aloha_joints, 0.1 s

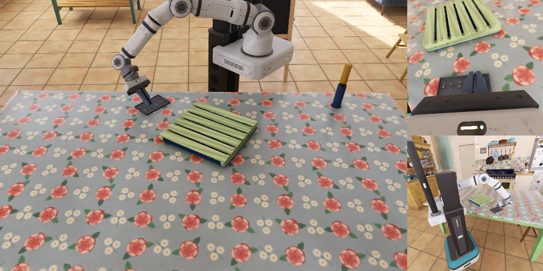R joints 121 69 67 41 80 39, -118 -570 807, 76 2 -65, 0 -100 -4, 6. Torso joints 518. Base. Camera 957 -1316 1672, -54 55 -64, 72 69 0
[2.112, 1.211, 1.166, 0.720, 1.388, 0.682, 0.05, 0.518, 0.000, 0.000, 0.000]

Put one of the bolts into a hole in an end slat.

[2.014, 1.145, 1.207, 0.622, 1.371, 0.808, 0.00, 0.517, 0.000, 0.000, 0.001]
